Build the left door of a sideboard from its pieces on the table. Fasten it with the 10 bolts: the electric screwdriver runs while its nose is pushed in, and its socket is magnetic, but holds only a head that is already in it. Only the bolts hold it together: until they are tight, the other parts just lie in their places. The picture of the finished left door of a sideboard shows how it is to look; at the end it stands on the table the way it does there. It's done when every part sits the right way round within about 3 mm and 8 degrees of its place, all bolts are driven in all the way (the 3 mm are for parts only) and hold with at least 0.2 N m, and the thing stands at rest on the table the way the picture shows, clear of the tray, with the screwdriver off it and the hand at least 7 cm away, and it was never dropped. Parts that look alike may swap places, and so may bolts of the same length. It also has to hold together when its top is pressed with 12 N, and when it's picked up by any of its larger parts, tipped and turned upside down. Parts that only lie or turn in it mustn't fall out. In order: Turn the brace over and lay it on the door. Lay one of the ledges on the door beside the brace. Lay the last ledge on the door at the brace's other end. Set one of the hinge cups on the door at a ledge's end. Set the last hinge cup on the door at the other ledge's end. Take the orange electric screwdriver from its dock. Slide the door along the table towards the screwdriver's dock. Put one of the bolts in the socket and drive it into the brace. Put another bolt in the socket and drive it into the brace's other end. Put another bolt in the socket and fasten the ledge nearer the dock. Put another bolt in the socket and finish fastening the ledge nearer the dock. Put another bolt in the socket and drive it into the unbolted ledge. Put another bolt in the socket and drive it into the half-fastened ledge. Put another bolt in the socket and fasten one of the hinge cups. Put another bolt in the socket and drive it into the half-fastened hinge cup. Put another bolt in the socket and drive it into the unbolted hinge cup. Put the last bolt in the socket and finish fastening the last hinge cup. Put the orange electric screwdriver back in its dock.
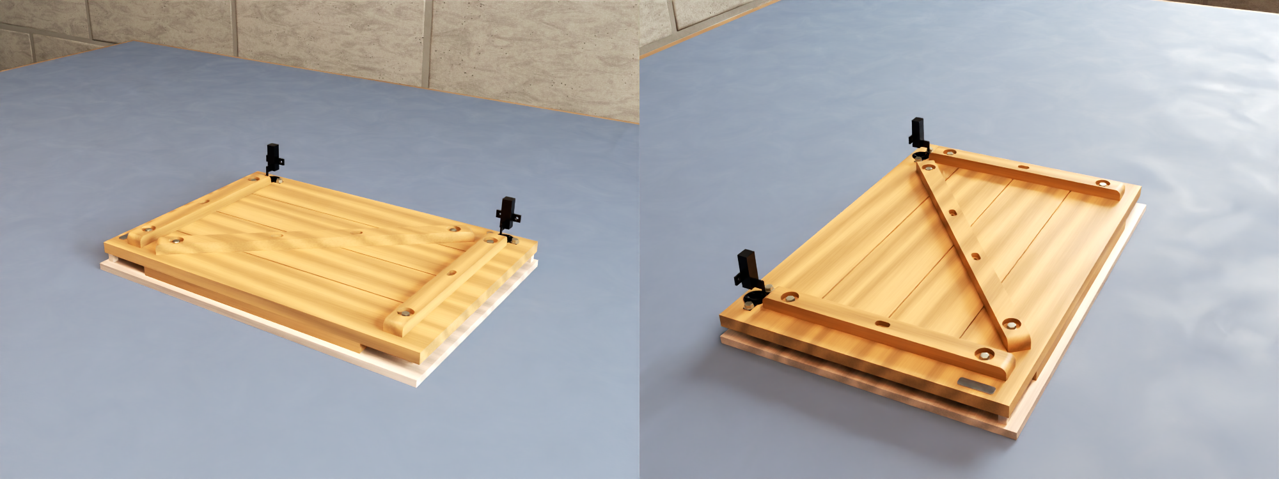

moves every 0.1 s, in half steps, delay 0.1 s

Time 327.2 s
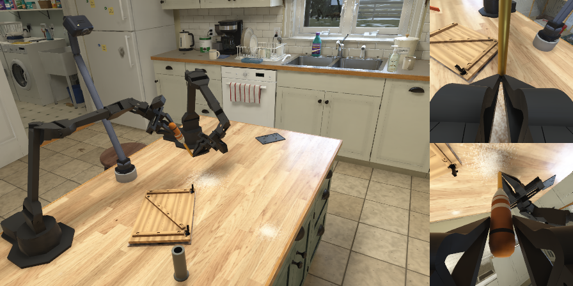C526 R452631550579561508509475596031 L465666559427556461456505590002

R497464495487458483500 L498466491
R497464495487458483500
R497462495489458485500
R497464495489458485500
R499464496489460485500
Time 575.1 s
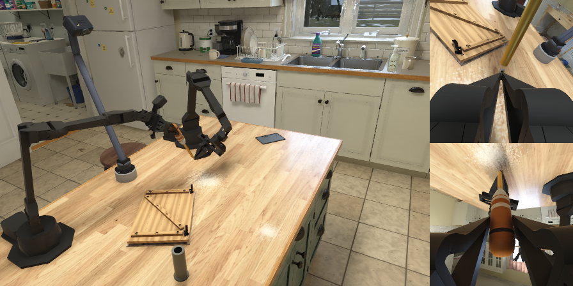C526 R452634552567559544440509579031 L467671561426555461441476577002

L499468485
L500468488
hold
L500470490
L500468490
hold
L500466488
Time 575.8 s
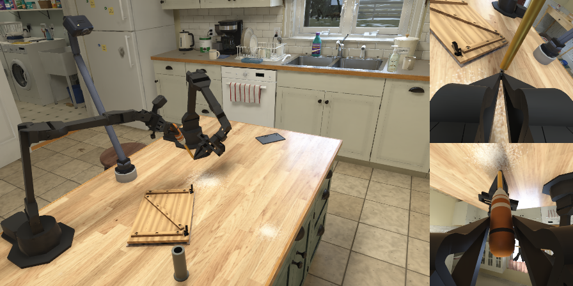C526 R452634552567559544440509579031 L466670560426555461441475577002

hold
R498452500 L500466490
L500466490
R500452498 L498468487
R501452494
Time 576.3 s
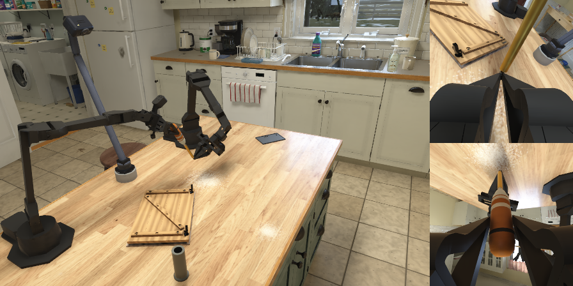C526 R452634552567559544440509579031 L466670560426555461441475577002

R502452492 L497470487
R502454490 L495472487
R502454488 L493472486487504495500
R502454488 L493470486481508492500
R504454489 L491470486472516486500
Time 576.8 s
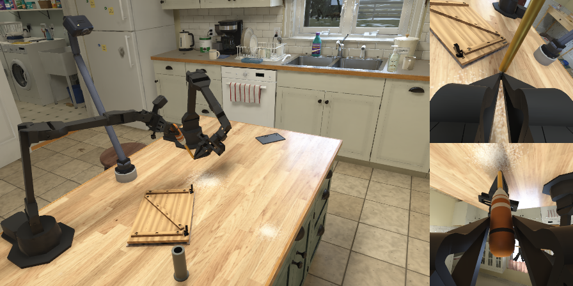C526 R453634551567559545440508579031 L467669560427555460441478578002

L490470488465520483500
R502454490 L490468488461524482500
R500454492 L490466490463524482500
R499454496 L489466492466520485500
R498454498 L491464492474516489500
